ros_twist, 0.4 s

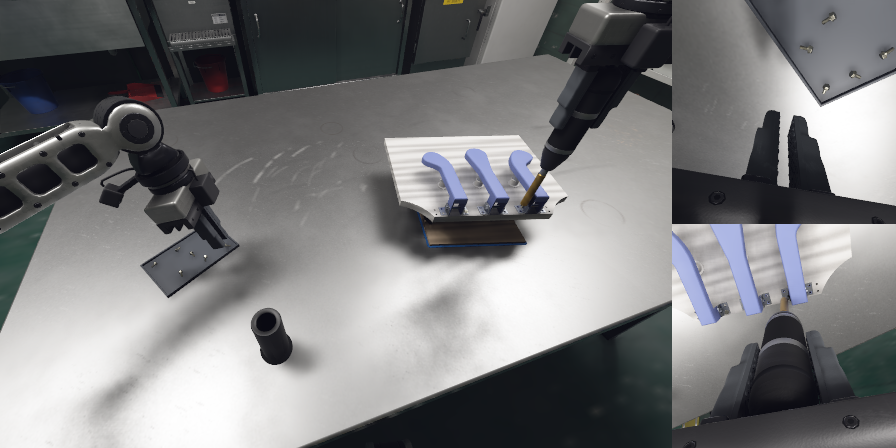R 467 -352 1020, -1 0 -100, -3 -100 0, 37. L 455 171 829, -8 -25 -97, 100 -6 -7, 9. Base. Head -4 48. Camera 119 -6 1222, 67 -5 -74, -7 -100 0

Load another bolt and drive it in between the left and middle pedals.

right_twist: {linear: {x: 0.000, y: 0.000, z: 0.000}, angular: {x: 0.00, y: 0.00, z: 0.00}}
right_gripper: {position: 0.027}
left_twist: {linear: {x: 0.018, y: 0.116, z: -0.070}, angular: {x: 0.39, y: -0.29, z: -1.14}}
left_gripper: {position: 0.010}
cmd_vel: {linear: {x: 0.000, y: 0.000}, angular: {z: 0.000}}
head: {pan: 0.00, tilt: 0.00}
